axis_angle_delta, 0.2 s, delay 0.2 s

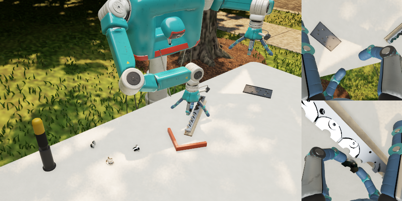R 327 -53 18, 1 0 -100, 52 -85 1, 28, tips 0 -21 111, 89 0 115, 0 20 111, -89 0 115. L 377 270 264, 1 0 -100, 48 -88 0, 37, tips 0 25 111, 95 0 110, 0 -25 111, -96 0 109. Base. Camera 1056 -825 734, -68 50 -53, 59 81 0

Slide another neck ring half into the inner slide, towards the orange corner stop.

right position: -0.1 0.0 -0.2; gripper: 1.3; thumb: 0.0 0.1 -0.1; index: -0.1 0.0 0.0; middle: 0.0 -0.2 -0.1; ring: -0.2 0.0 -0.2
left position: 0.0 0.0 0.0; gripper: 3.7; index: 0.1 0.0 -0.1; middle: 0.0 0.0 0.0; ring: 0.0 0.0 0.0
base: 0.0 0.0 0.0
